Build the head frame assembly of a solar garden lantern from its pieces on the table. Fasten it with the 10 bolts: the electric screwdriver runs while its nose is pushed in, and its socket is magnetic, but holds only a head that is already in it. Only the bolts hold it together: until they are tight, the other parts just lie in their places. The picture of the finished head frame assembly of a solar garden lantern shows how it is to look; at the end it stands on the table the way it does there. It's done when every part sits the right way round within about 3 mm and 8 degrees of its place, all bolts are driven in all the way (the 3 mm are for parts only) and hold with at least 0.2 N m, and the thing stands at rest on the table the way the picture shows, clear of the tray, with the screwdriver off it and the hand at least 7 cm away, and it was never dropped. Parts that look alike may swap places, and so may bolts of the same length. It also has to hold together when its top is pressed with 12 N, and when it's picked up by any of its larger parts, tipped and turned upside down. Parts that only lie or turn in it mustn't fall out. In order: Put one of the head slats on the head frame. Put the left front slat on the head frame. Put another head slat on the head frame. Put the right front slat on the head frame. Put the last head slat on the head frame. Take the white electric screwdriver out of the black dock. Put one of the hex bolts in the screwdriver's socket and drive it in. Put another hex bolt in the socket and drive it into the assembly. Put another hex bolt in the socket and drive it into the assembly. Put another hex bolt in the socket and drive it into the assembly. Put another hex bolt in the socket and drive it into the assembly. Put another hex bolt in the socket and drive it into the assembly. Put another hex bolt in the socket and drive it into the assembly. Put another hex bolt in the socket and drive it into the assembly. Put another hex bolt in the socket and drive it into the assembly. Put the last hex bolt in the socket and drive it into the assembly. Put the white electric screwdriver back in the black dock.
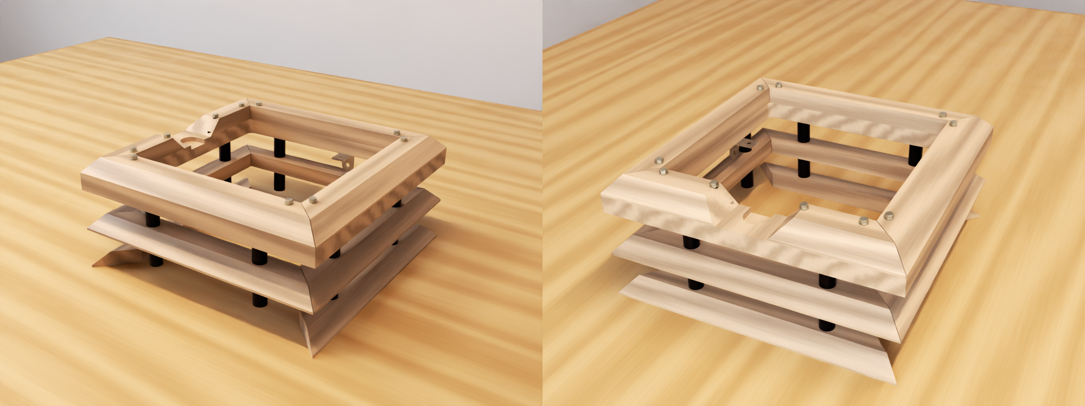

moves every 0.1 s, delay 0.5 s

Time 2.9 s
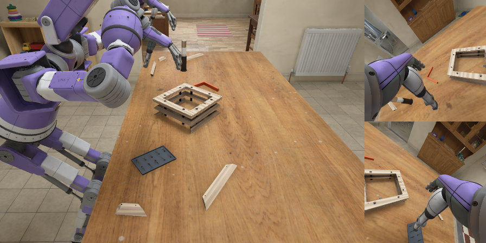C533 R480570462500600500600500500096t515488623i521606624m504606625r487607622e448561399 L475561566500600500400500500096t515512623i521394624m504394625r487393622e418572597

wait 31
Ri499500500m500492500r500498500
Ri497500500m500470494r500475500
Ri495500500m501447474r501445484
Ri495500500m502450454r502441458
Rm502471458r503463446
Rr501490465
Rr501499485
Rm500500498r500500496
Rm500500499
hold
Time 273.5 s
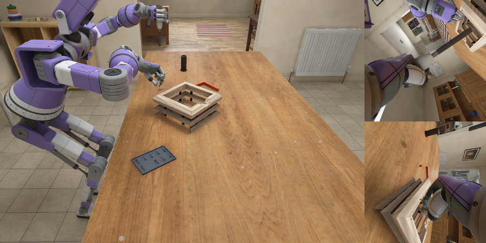C533 R475617524568567471535505594000t518539606i519552608m507544570r490541562e441579440 L488551576596505471529512595000t536434602i520463569m506464569r491468564e389577649

R484515519502473491500t499501500e491511487 L514499470499514501500r498489486
R487516519503474491500 L512499471499513501500e537513475
R490515518504476492500 L511498475499511501500t498494496m499490489
R494513516503479494500 L510499479499509502500
R498508512502485496500 L508498484499507501500
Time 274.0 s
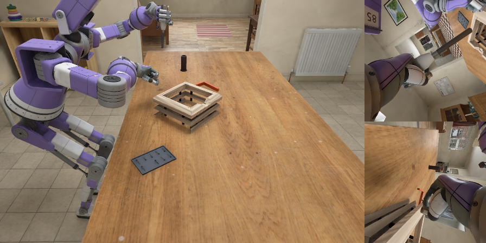C533 R469622536584553507489505599000t518539606i519552608m507544570r490541562e438585436 L493550559585504448551514585000t536434601i520463569m506464569r491468564e410581640

R499506509502489497500 L506500488500506501500e515505484
R499504505 L504500493
R499502502501498500500 Lm500490489r499489486
L499499500t498494497
hold
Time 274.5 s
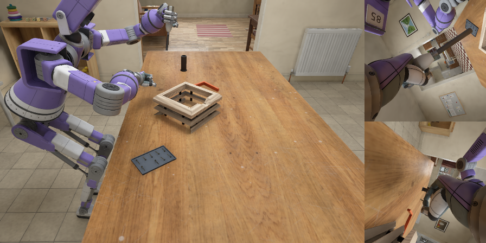C533 R465628547581541542452505588000t517539607i519552608m507544570r490541562e436589434 L498550546574504432566516573000t536434601i520463569m505464569r491468564e425586628

hold
Rt500501500
Lm501490489
B497500500
B489501500
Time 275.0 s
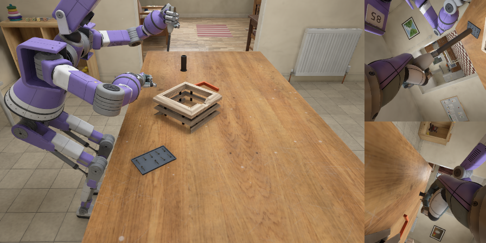C533 R464629549579539547448504585000t517539607i519552608m507544570r490541562e436590434 L499550544572504430568516571000t536435602i520463569m505464569r491468564e428587626

B480502500
B480502500
hold
hold
Lm500490489r500489486
hold
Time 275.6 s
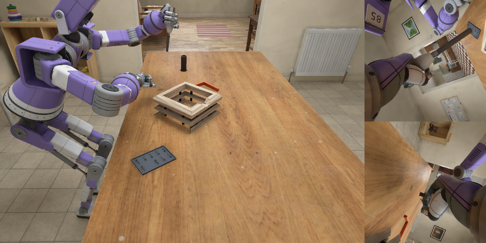C533 R461629549579539547448504585000t517539607i519552608m507544570r490541562e432590434 L495550545572505430568516571000t536435602i520463569m506464569r491468564e424587626

Rt501501499 Li501493488
hold
Lr499489486
hold
Rt500501500 Lt498494495m499490489
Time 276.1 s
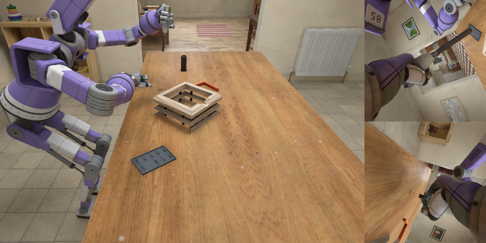C533 R458629549579539547448504585000t517539607i519552608m507544570r490541562e429590434 L492550545572504430568516571000t536435602i520463569m506464569r491468564e421587626

hold
hold
hold
hold
Lt498495497
